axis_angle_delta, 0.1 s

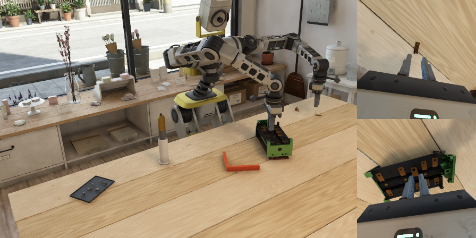R 486 16 101, -10 4 -99, -89 44 11, 13. L 350 459 66, 0 0 -100, 54 -84 0, 26. Base. Camera 1536 -977 760, -82 42 -40, 48 88 -5

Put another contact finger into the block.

right position: 0.0 -0.1 -1.1; rotation: 0.86 -0.49 -0.13 0.3; gripper: 0.0
left position: 0.0 0.0 0.1
base: 0.0 0.0 0.0
